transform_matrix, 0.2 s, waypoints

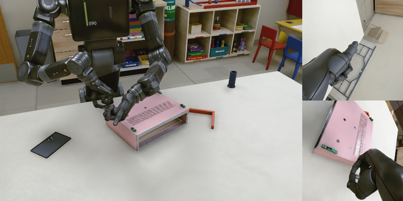R 417 -78 163, 23 -17 -96, -2 98 -18, 0, tips 18 39 106, 20 50 107, 7 45 63, -10 43 56, -22 41 51. L 600 -111 284, 7 -95 30, -57 21 80, 0, tips 65 -95 80, 22 -41 76, 5 -33 69, -11 -31 67, -29 -46 76. Base. Camera 1390 -193 792, -81 27 -52, 32 95 0
right matrix: -0.973 -0.016 0.232 0.417 -0.058 0.983 -0.174 -0.078 -0.225 -0.182 -0.957 0.163; gripper: 0.000; thumb: 0.018 0.039 0.106; index: 0.020 0.050 0.107; middle: 0.007 0.045 0.063; ring: -0.010 0.043 0.056; little: -0.022 0.041 0.051
left matrix: 0.821 -0.567 0.068 0.600 0.227 0.214 -0.950 -0.111 0.525 0.795 0.304 0.284; gripper: 0.000; thumb: 0.065 -0.095 0.080; index: 0.022 -0.041 0.076; middle: 0.005 -0.033 0.069; ring: -0.011 -0.031 0.067; little: -0.029 -0.046 0.076
base: 0.000 0.000 0.000

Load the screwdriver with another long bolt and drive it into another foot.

right matrix: -0.972 -0.016 0.233 0.417 -0.058 0.983 -0.173 -0.078 -0.226 -0.182 -0.957 0.164; thumb: 0.019 0.044 0.103; index: 0.020 0.047 0.105; ring: -0.011 0.043 0.056; little: -0.021 0.042 0.052
left matrix: 0.824 -0.563 0.070 0.599 0.224 0.210 -0.952 -0.111 0.521 0.800 0.299 0.285; thumb: 0.064 -0.096 0.080; index: 0.022 -0.041 0.073; middle: 0.005 -0.035 0.064; ring: -0.011 -0.033 0.065; little: -0.029 -0.046 0.075
